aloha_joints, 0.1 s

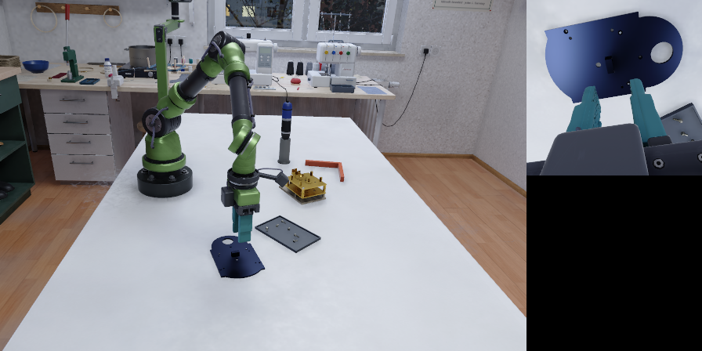R joints 24 42 -46 97 17 67 61, 237 -375 66, -1 1 -100, -29 96 1, 33. Camera 222 -1189 571, 7 91 -41, 100 -5 4
[0.425, 0.725, -0.809, 1.700, 0.290, 1.172, 1.064, 0.35]

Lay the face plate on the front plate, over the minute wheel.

[0.437, 0.730, -0.804, 1.698, 0.297, 1.166, 1.053, 0.35]
